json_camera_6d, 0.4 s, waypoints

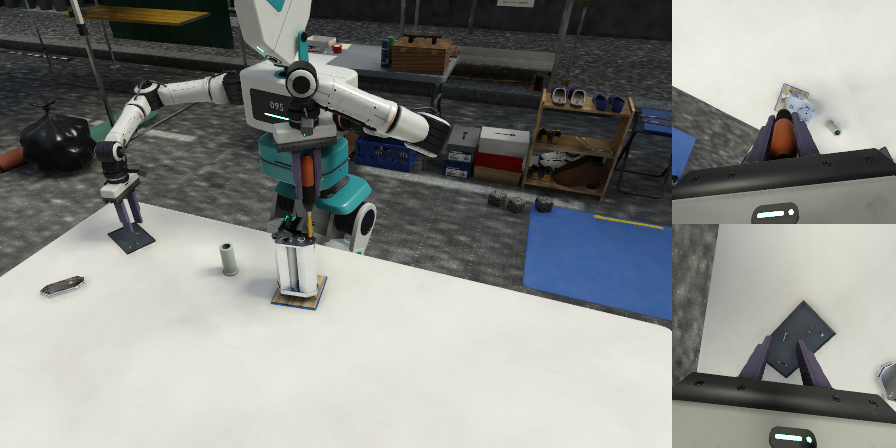R -657 1 1487, 2 82 57, -18 57 -80, 46. L -65 -75 1056, 1 82 58, -96 18 -23, 30. Base. Camera 887, -2 -82 -58
{"right": {"position": [-0.657, 0.001, 1.487], "rotation": [0.983, 0.087, -0.164, -0.184, 0.567, -0.803], "gripper": 0.046}, "left": {"position": [-0.065, -0.075, 1.056], "rotation": [0.290, 0.548, -0.784, -0.957, 0.177, -0.230], "gripper": 0.030}, "base": [0.000, 0.000, 0.000]}

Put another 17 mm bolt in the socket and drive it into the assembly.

{"right": {"position": [-0.657, 0.001, 1.487], "rotation": [0.983, 0.087, -0.164, -0.185, 0.567, -0.803], "gripper": 0.046}, "left": {"position": [-0.065, -0.081, 1.052], "rotation": [0.290, 0.546, -0.786, -0.957, 0.178, -0.229], "gripper": 0.019}, "base": [0.000, 0.000, 0.000]}
